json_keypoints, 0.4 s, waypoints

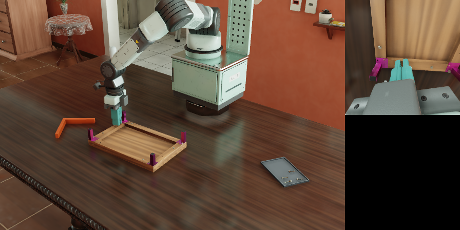R 416 -133 48, 0 -1 -100, 94 35 0, 5. Camera 1365 983 815, -67 -58 -46, -65 76 0
{"arm": {"points": [416.0, -132.3, 167.7, 404.2, -137.6, 47.7, 427.5, -128.8, 47.6]}}

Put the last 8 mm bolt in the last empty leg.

{"arm": {"points": [401.6, -118.9, 172.3, 389.4, -123.9, 52.3, 413.4, -115.7, 52.2]}}
